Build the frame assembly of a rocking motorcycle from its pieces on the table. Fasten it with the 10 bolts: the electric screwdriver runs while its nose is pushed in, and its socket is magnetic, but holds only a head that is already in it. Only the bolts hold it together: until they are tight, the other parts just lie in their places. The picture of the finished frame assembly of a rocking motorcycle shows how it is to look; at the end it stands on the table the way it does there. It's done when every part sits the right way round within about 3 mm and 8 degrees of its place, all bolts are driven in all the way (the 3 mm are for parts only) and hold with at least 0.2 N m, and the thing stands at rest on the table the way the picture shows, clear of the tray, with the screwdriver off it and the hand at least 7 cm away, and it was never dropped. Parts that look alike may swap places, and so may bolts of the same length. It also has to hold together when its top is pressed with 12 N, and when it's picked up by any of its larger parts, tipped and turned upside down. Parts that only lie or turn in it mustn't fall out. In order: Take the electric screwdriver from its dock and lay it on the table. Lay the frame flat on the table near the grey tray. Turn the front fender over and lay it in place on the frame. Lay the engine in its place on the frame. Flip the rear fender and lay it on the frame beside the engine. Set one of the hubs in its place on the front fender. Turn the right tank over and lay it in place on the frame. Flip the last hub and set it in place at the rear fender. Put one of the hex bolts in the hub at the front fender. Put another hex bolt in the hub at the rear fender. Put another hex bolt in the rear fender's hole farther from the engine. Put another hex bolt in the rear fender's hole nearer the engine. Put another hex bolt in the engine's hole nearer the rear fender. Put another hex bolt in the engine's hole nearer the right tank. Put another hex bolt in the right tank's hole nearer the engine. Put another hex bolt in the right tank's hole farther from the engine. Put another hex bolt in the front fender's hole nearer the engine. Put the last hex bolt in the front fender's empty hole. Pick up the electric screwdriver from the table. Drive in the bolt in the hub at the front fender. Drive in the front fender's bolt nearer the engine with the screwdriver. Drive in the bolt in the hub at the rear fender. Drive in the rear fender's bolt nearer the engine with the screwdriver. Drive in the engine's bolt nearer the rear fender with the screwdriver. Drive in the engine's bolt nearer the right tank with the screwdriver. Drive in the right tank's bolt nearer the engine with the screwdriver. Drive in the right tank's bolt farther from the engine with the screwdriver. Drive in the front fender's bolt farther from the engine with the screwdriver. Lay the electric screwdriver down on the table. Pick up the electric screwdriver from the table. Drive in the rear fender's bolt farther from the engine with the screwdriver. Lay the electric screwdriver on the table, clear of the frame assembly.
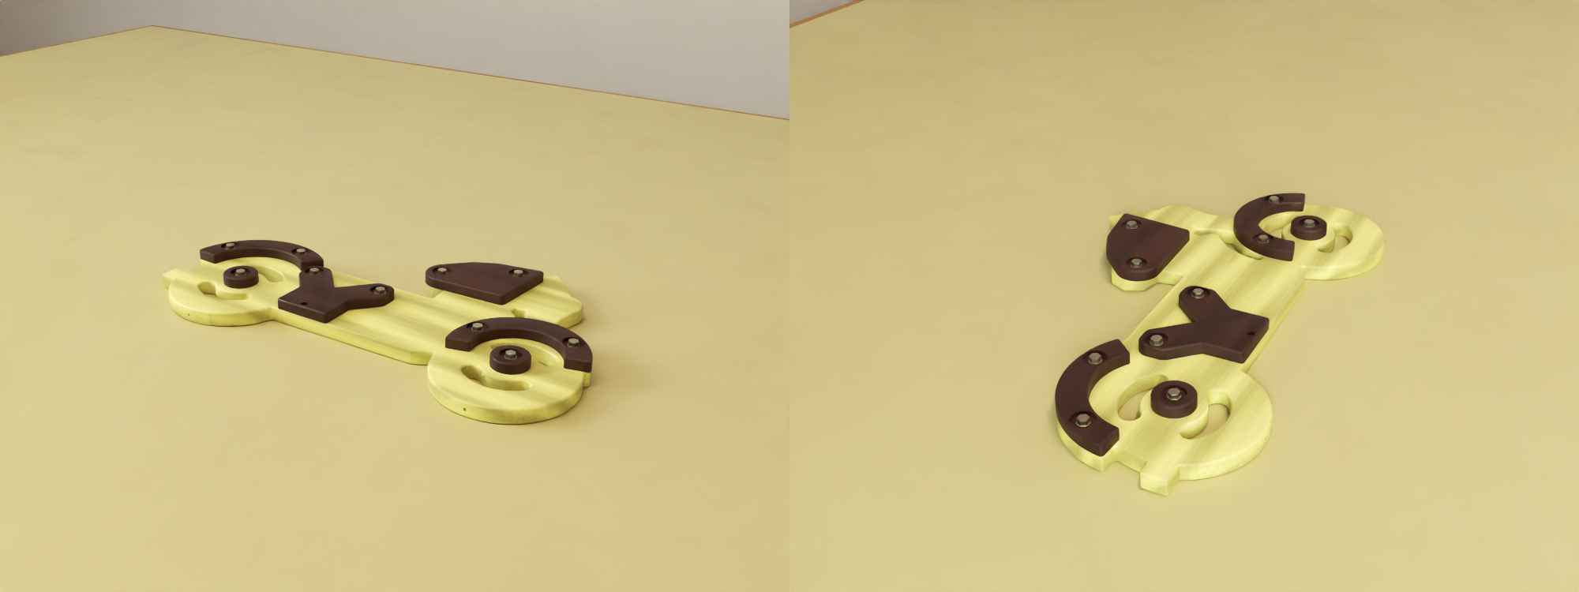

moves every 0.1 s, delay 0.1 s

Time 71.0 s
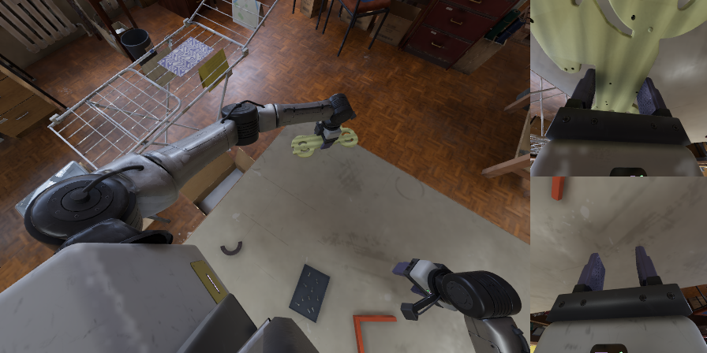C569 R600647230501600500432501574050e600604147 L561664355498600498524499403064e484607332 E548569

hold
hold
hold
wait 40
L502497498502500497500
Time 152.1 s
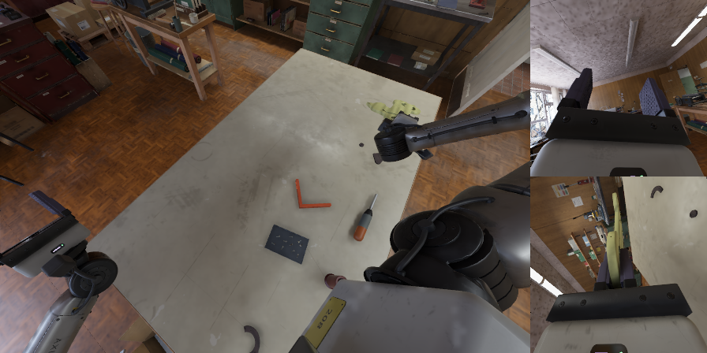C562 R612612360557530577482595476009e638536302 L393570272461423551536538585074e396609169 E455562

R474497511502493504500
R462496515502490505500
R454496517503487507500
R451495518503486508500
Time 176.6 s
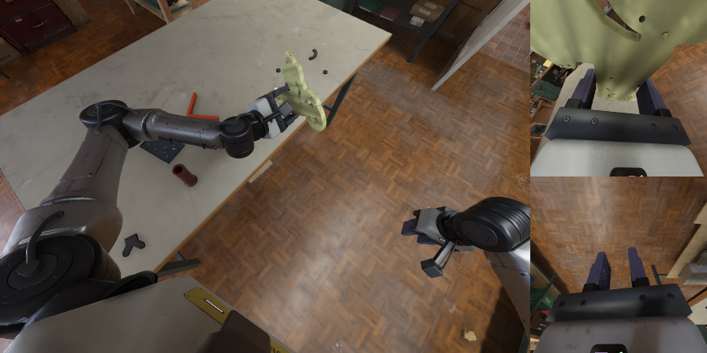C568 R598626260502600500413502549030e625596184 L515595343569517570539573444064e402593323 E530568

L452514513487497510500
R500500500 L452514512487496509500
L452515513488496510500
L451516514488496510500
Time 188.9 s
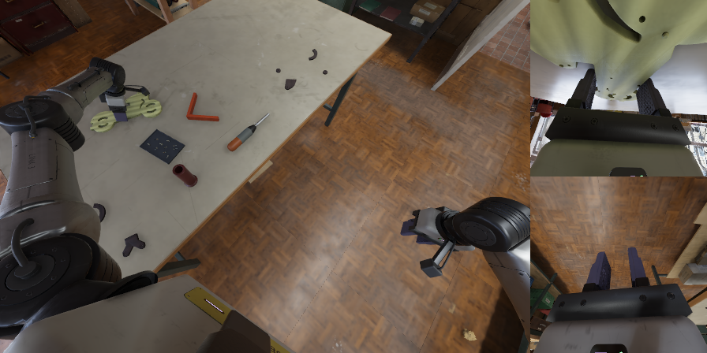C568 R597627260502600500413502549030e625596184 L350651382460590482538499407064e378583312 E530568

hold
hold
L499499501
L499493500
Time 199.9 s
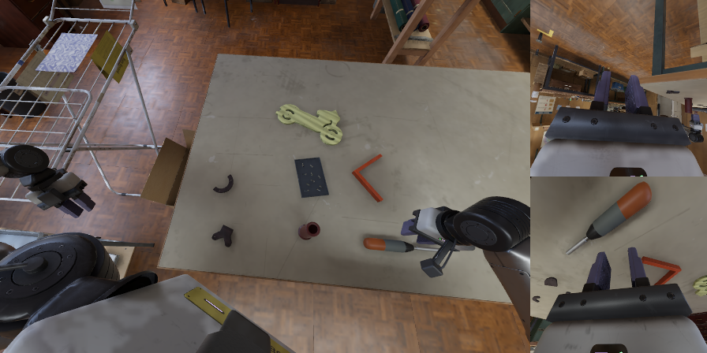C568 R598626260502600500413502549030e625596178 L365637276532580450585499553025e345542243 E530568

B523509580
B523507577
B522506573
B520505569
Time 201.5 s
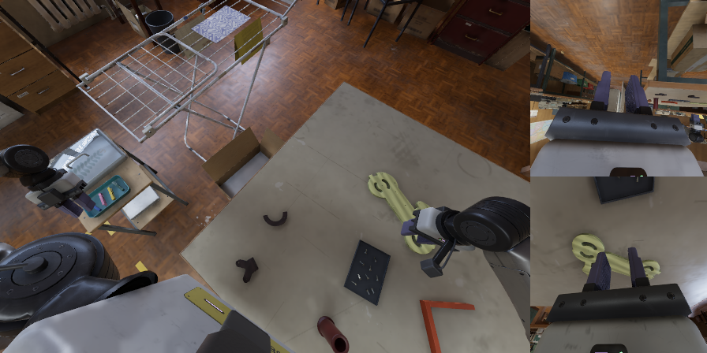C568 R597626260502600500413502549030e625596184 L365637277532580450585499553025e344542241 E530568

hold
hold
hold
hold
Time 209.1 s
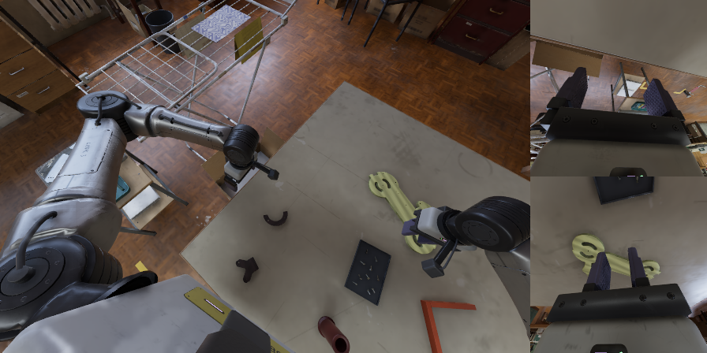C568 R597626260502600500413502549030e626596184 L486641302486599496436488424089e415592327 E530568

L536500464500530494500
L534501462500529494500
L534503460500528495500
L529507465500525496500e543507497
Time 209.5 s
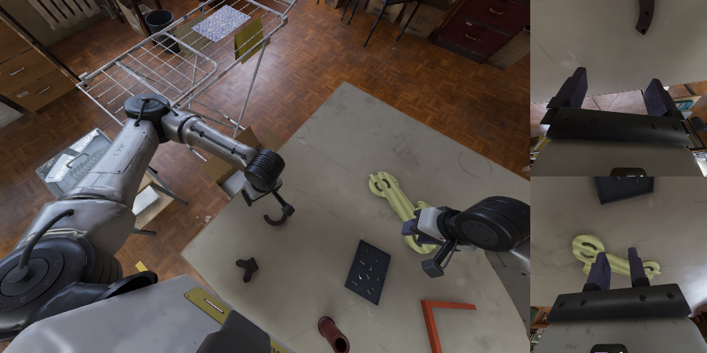C568 R597626260502600500413502549030e626596184 L500641289493600500411493454089e430595328 E530568

L522512473500519496500
L512515484500512497500
L504516493
L500511499
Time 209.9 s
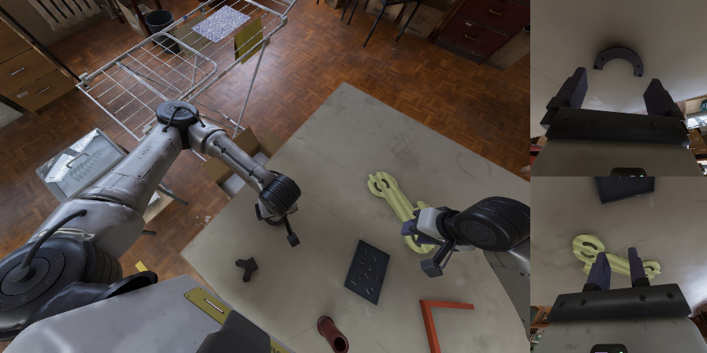C568 R597626260502600500413502549030e625596184 L510646277498600502402498482089e444600327 E530568

hold
hold
hold
L500500500
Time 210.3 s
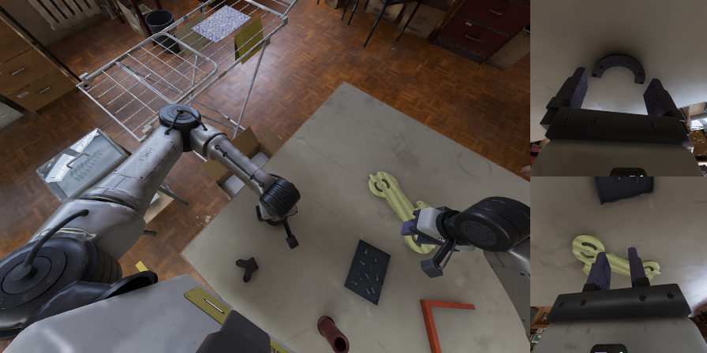C568 R597626260502600500413502549030e625596184 L510649276498600502402499483089e444601326 E530568

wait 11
L500501500
L500503500
L500506500
L500507500
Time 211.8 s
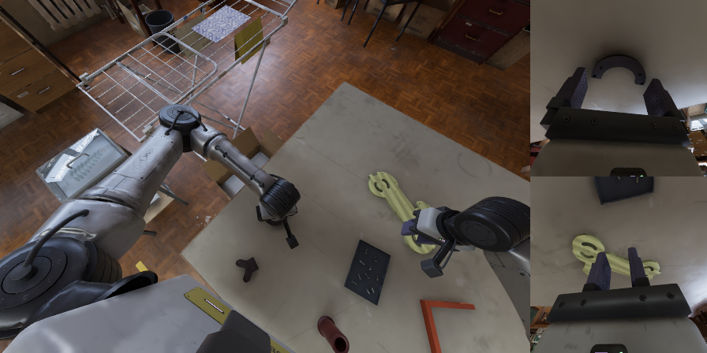C568 R597626260502600500413502549030e625596184 L510649276498600502402499483089e444601326 E530568

L500507500
L500504500
hold
L500500500500500500477
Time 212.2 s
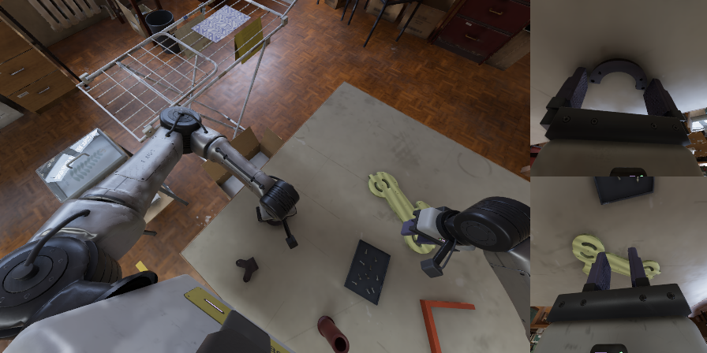C568 R597626260502600500413502549030e625596184 L510652276498600502402499483089e444603325 E530568

hold
hold
hold
hold
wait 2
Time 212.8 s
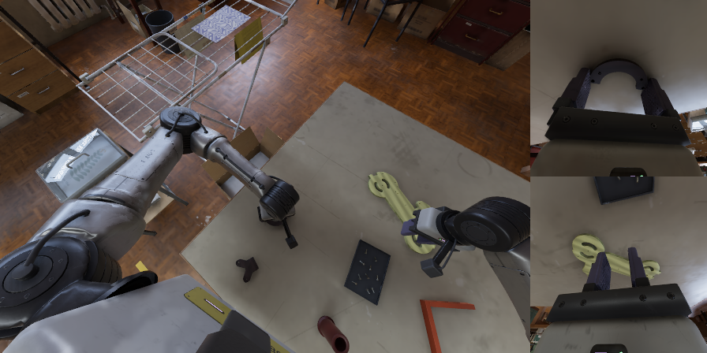C568 R597626260502600500413502549030e625596184 L510652276498600502402499483080e444603325 E530568

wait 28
R499500501501499500500 L500499500
R497499503503495500500 L500496500
R494498506506490499500 L500490500
R491496510510483498500 L499483501
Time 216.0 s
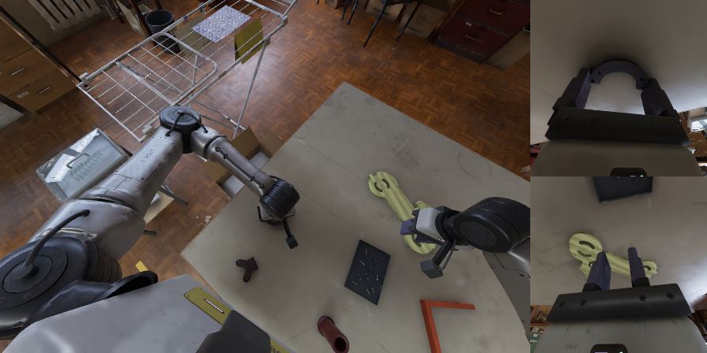C568 R596626261502600503410501544030e625596184 L510651276498600502402499483080e444603326 E530568

R487494514513476497500 L501477502497499499500
R484492516516472495500 L507473506491497496500
R482492518517471494500 L513472509484494494500
R481491518518470493500 L515476511480492492500
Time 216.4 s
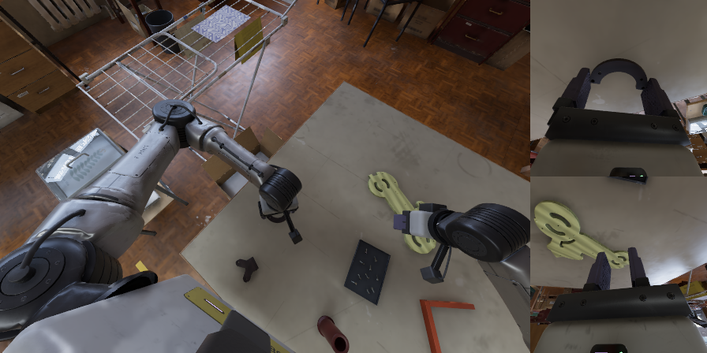C568 R590623267503597524401501510030e625597184 L512640278502600493402501480080e442598327 E530568

R480490518518470492500 L517480512477492492500
R480490516518471490500 L518483513476492492500
R480491515518472489505 L518484514476493493500
R479491515519473489500 L517484514476493493500
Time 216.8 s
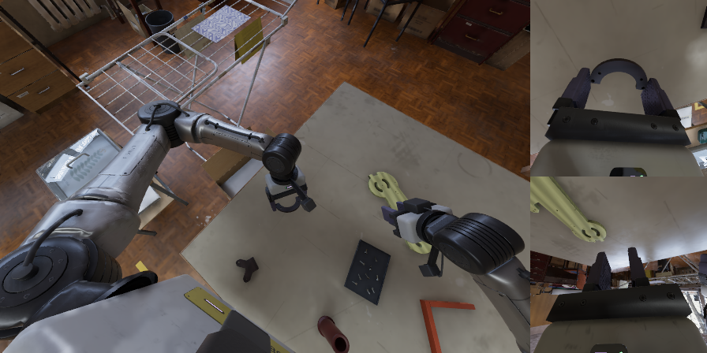C568 R582619274499587549407517469030e625598184 L519632283515591461405502467080e434599327 E530568

R479491515520473488500 L517482514476493494500
R478491514520474487500 L517481514475493495500
R478491513521476486497 L517482514475494495500
R477490513522476485500 L517483514475494495500
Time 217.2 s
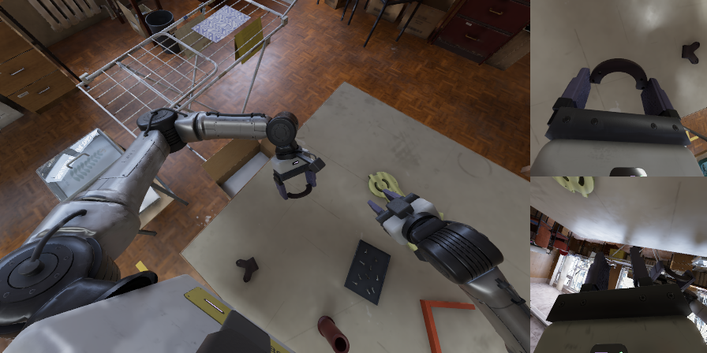C568 R573615280490570571430545445035e624600183 L526624289527570434409496458080e431603325 E530568

R477490512522477484500 L517482514475495495500
R476489511523479483500 L516482514475495496500
R475488511524480483500 L516482515474496496500
R475488510525481483500 L516482516474497497500e515513493
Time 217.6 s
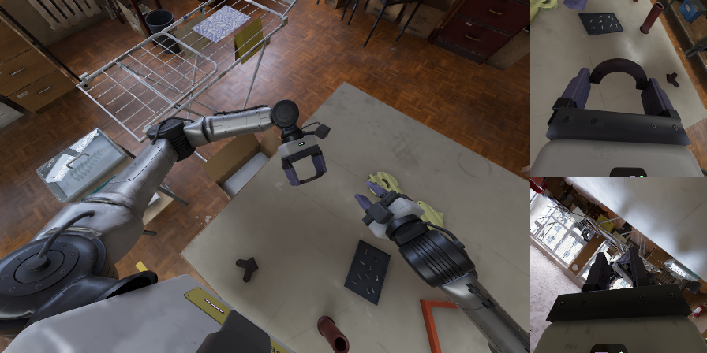C568 R562610286477544587468581451032e623604183 L534615297538534414412484455080e436612321 E530568

R475489508525483483500 L514483515477498497500
R474488508526485483500 L512484512481499497500
R473488508527487483500 L509488509485499498500
R472489509527489483500 L506493506489499499500
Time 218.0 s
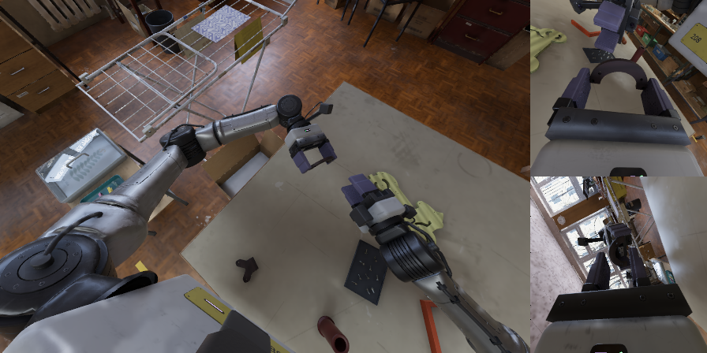C568 R551605290465517592500598482032e619611185 L539608302540507409412475460080e442616319 E530568

R474490511524491486500 L503496504494500500500
R478492515517494491500 L501498502498500500500
R484496518509497495500
R489499517
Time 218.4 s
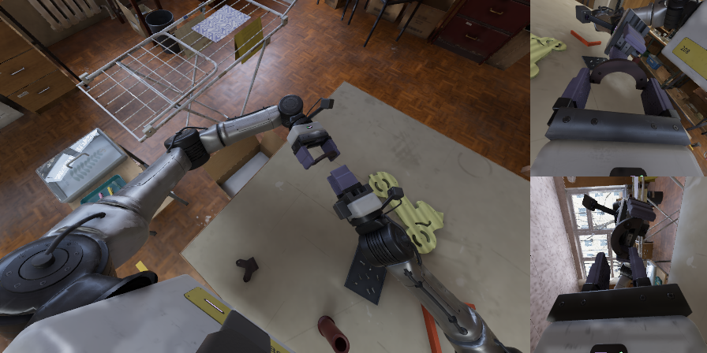C568 R542602295457499590515599508032e615617191 L540607303540502409412473461080e444617318 E530568

R494500512
R498501505500500500500
R500500501
hold
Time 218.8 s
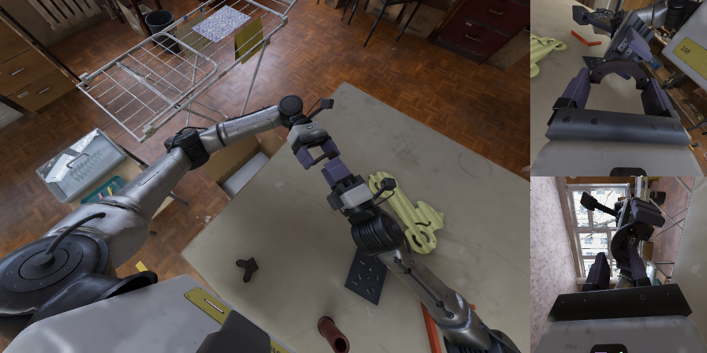C568 R540602299457499590516598509032e613619197 L540607303541502409412473461080e444617318 E530568

hold
hold
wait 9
R499500501
R498500504
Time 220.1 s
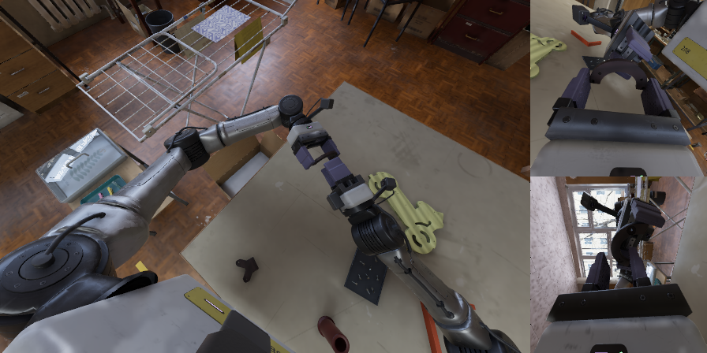C568 R540602300457499590516598509032e613619197 L540607303540502409412473461080e444617318 E530568

R497500507
R496500510499500500500
R496500510
R496500509
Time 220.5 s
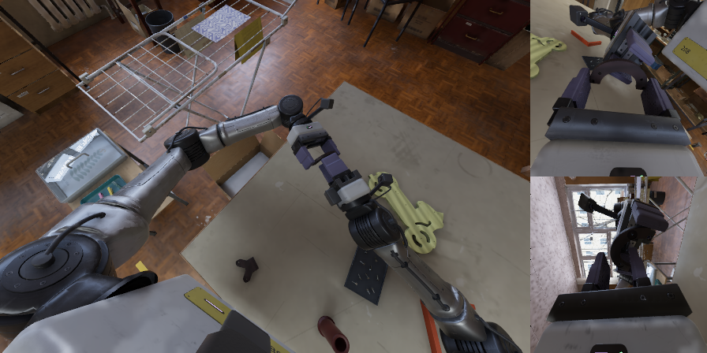C568 R539602303457499590516598508032e612619200 L540607303540502409412473461080e444617318 E530568

R497501506
hold
R500500501
R500500500500500499478
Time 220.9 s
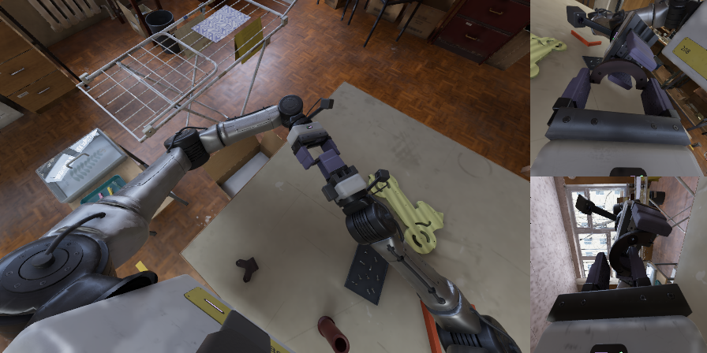C568 R538602305457499590516598508032e611619203 L540607303540502409412473461080e444617318 E530568

hold
hold
hold
hold
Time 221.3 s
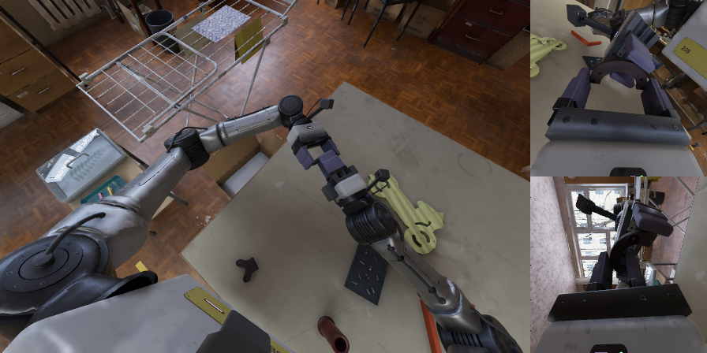C568 R538602305457500590517598509023e611619203 L540607303541502409412473460080e444617318 E530568

R501500500500500500500
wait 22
L500500500499500500514
L500500500499500500509
hold
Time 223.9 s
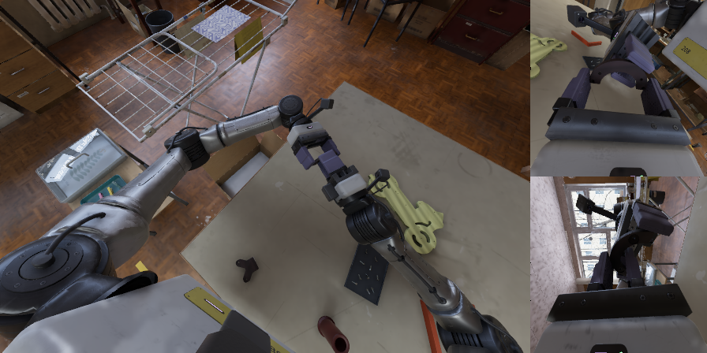C568 R538602305457500590517598508022e611619203 L541607303541501409412473460083e444617318 E530568

R500500500
hold
hold
L499500502
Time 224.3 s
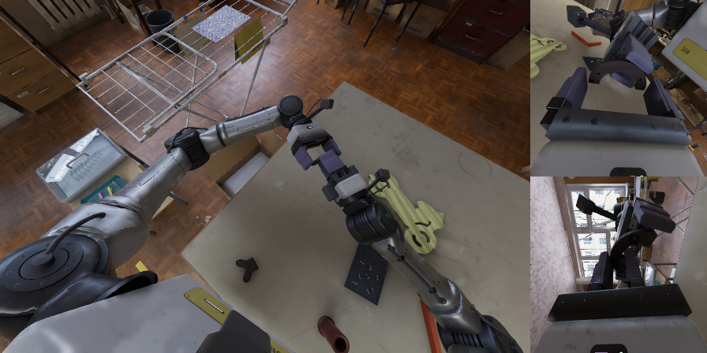C568 R538602305457500590517598508022e611619203 L540607303541501409412473461089e444617318 E530568

L498500504
L495500509
L492501516
L490501523
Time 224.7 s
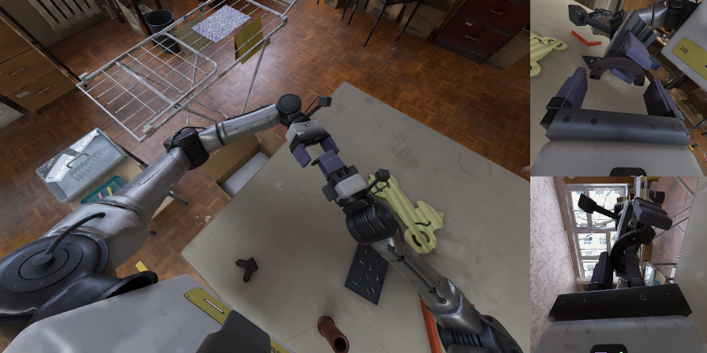C568 R538602305457500590517598508022e611619203 L539607306541501409412472461089e443617318 E530568

L488501528e498490506
R503501499498500500500 L486503529503500505500
R508504497495500501500 L483505528506499513500
R517508493490501502500 L482507524509498519500
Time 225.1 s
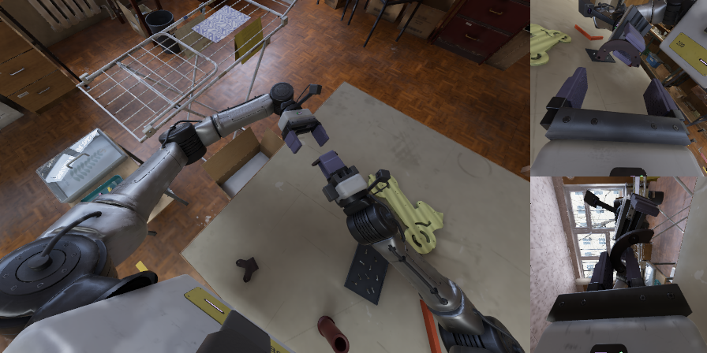C568 R539603304457501590517598506022e612619203 L533609318541506409414469460089e442613321 E530568

R527514489483501502500 L483509519511498522500
R537518485478502503500 L484509517511497522500
R544519483475504503500 L485508516511496522500e487474511
R544520482473506503500 L485508516512494522500
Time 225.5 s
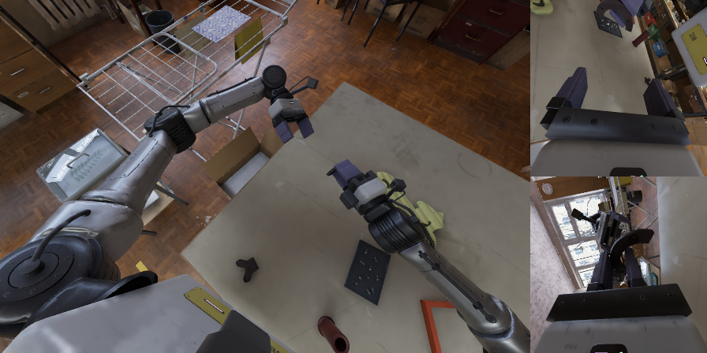C568 R553610298459527587511596476022e623601193 L525613327538535414431449449089e435601327 E530568

R544521481473507503500 L484508517513492522500
R545521480474509502500 L483508517512490521500
R546521480474510501500 L484508516512489520500
R546522480474511501500 L484508516513489519500
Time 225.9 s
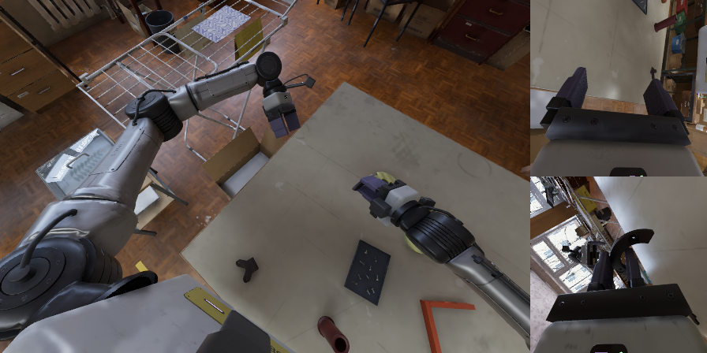C568 R570618290467554578504583444022e628587186 L519616333534558426454442433089e430594329 E530568

R546522480475511501500 L484508517513489519500
R546522479475511500500 L484507517513488519500
R545520479475512499500 L484507516513488518500e492481503
R546520479475513499500 L485507515513488518500
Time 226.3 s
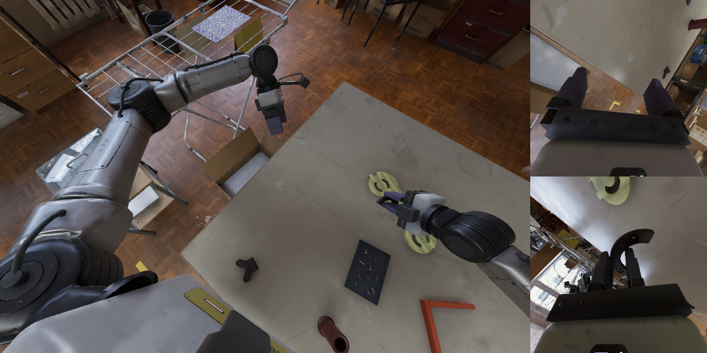C568 R590627281478579558492557418022e629579180 L512619340526579445483448417089e425587330 E530568

R546519479476513498500 L484507517514487518500
R546518478477514497500 L484507517514486516500
R546517479477515495500e501494506 L483506517515486514500
R545518480479515494500 L483506517515485513500
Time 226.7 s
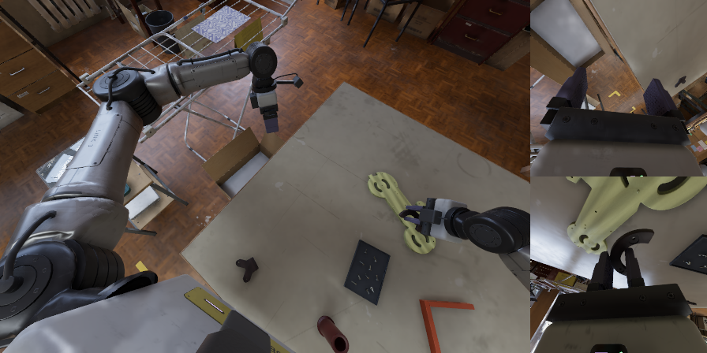C568 R609635271489595530475527407022e630577179 L505623348513593467512465407089e423580331 E530568

R542518483481514493500 L484506517516485512500e494488500
R534519486484512493500 L487505515515486510500
R523521491489508495500 L489504512512488508500
R513522495494504497500 L491504509509491505500
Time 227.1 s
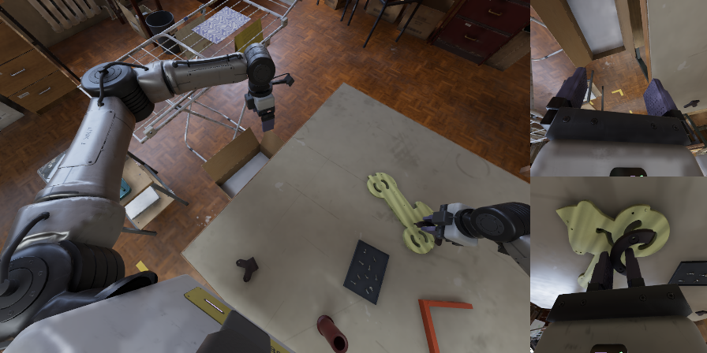C568 R626645263501600505458504409022e630577184 L498626355501600492538492408089e420577331 E530568

R505517498498502498500 L493501506506495503500
R500511500 L496500504504497502500
L499500502
R500501501
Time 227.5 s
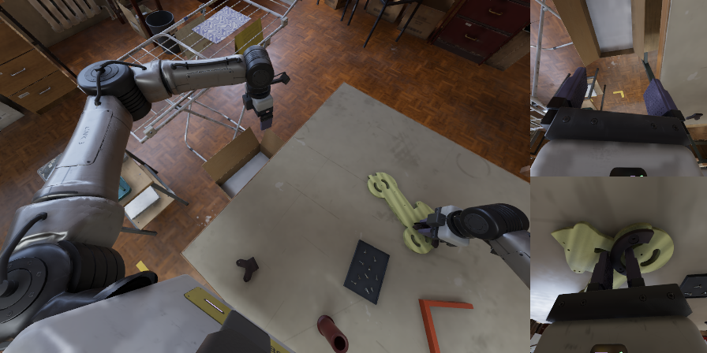C568 R627650263503600503457503410022e629579185 L496626357498600499543500410089e419576331 E530568

hold
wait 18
R500501499
R500502499
R501503499
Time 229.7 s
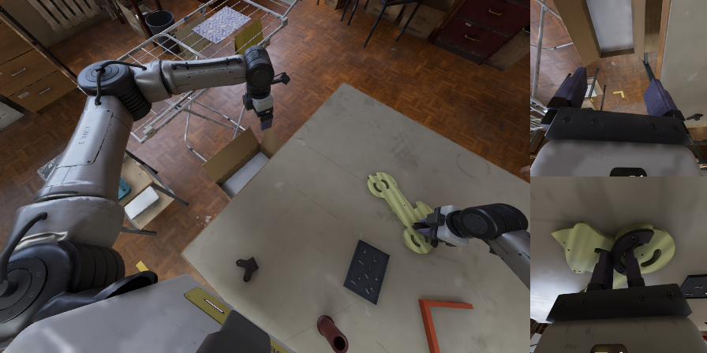C568 R627650263503600503457504410022e629579185 L496626357498600499543499410089e419576331 E530568

R501504500
R500504500500499500500
R500503500
R500503500500500500500
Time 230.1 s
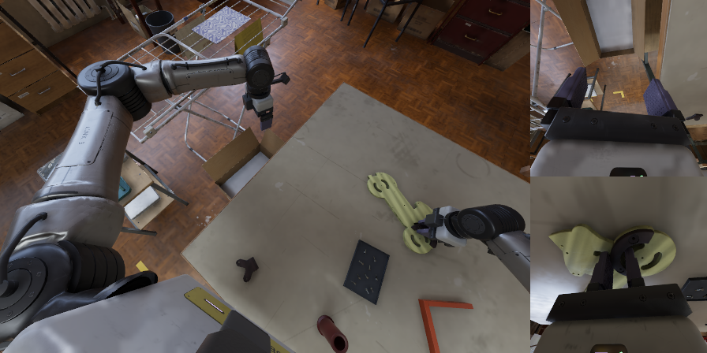C568 R628651263503600503457503410022e629580185 L496626357498600499543499410089e419576331 E530568

R500503500
hold
hold
hold
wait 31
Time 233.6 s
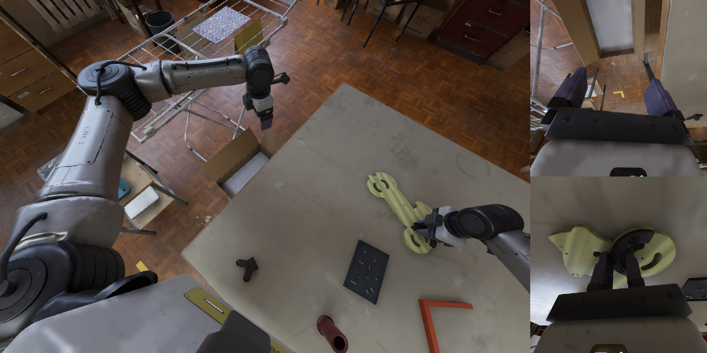C568 R628651263502600502457503410022e629580185 L497626357498600499543499410089e419576331 E530568

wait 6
R500502500501500500515
R500502500501500500508
hold
R500502500
hold
R500498500
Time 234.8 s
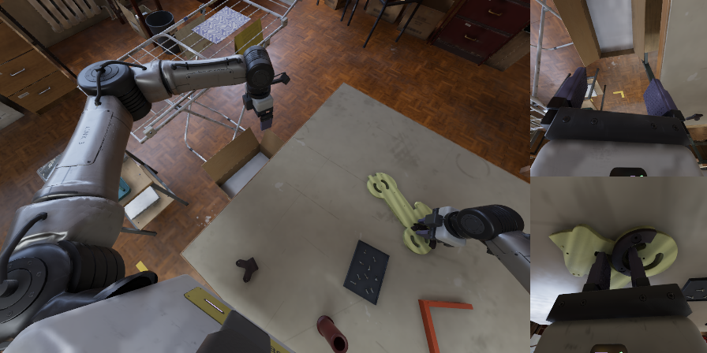C568 R628652263502600503457503410030e629580185 L497626357498600499543499410089e419576331 E530568

R499492500
R500482500
R501475499
R501477499
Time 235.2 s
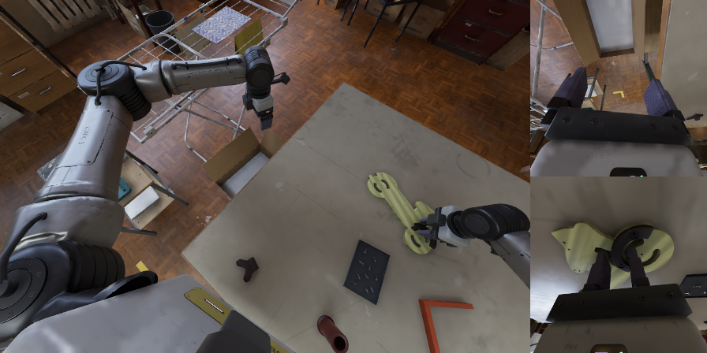C568 R627648263502600503457504410030e630579184 L496626357498600499543499410089e419576331 E530568

R500485500
R499493500
hold
hold
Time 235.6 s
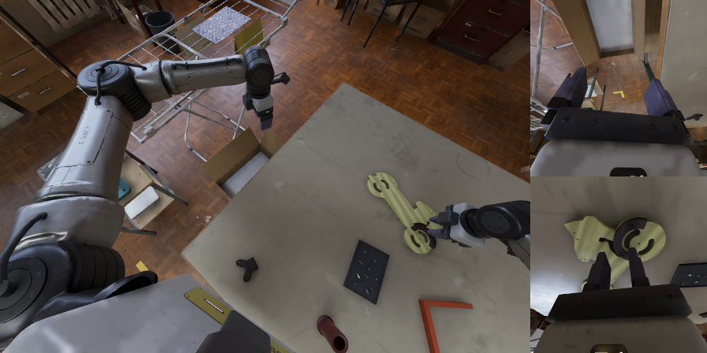C568 R628641262502600503457504410030e630576183 L496626357498600499543499410089e419576331 E530568

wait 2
R500500500
B494501507
B480504521
B465507538
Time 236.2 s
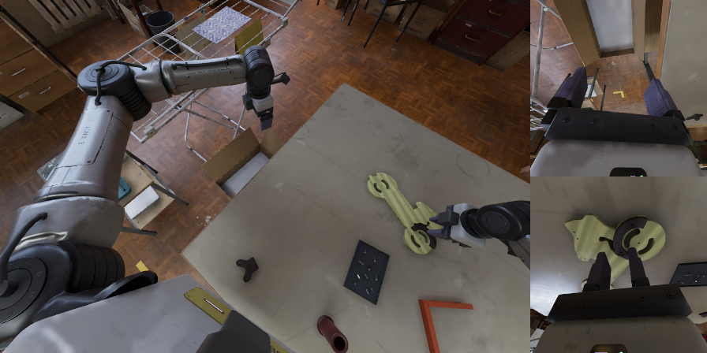C568 R628640263503600503457504410030e628577183 L497626357499600499543499410089e416576329 E530568

B455509548
B456511547
B467510536
B484505518
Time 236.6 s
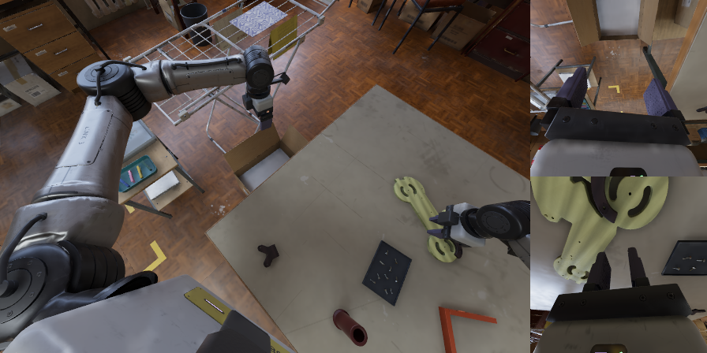C568 R627641262502600503457503410030e630576184 L496627357498600498543499410089e417576330 E530568

R507496504500500499500
hold
R502499501
hold
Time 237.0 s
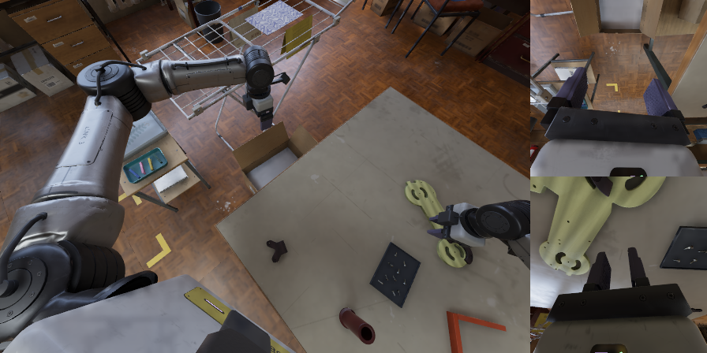C568 R628640263503600503457504410030e629576183 L497626357499600499543499410089e418576331 E530568

hold
hold
hold
hold
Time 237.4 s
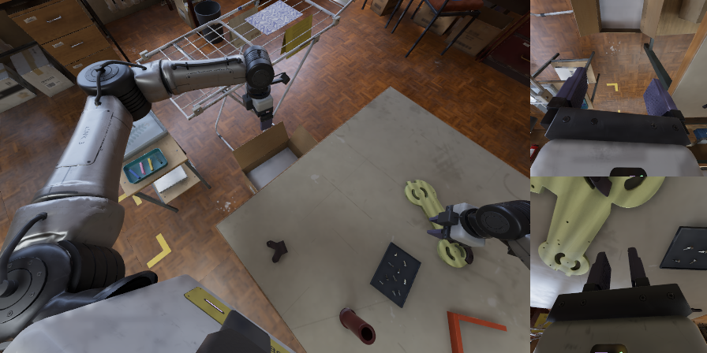C568 R627641262503600503457503410030e630576183 L496626357498600499543499410089e419576331 E530568

hold
hold
hold
hold
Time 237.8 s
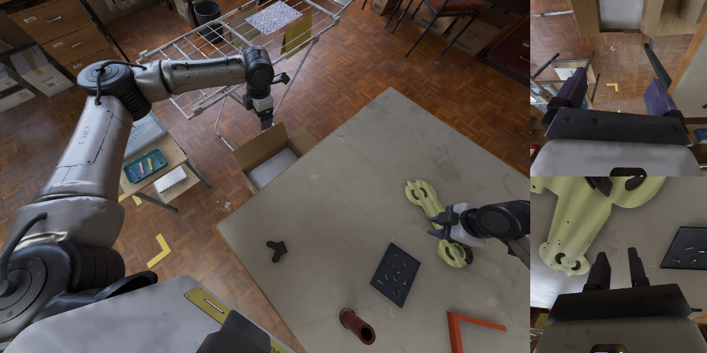C568 R627641262503600503457503410030e630576183 L496626357498600499543499410089e419576331 E530568

hold
hold
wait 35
R497500499500499500500
R491500499500498500500
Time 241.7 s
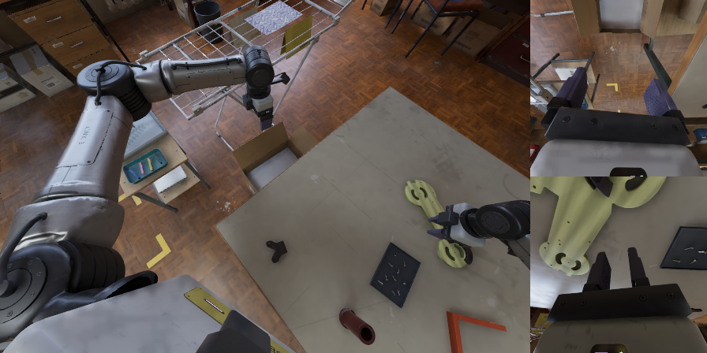C568 R627641262503600503457504410030e630576183 L496626357498600499543499410089e419576331 E530568

R481501498500496500503
R469501496500494500500
R459502495499492500507
R454503495499490501500
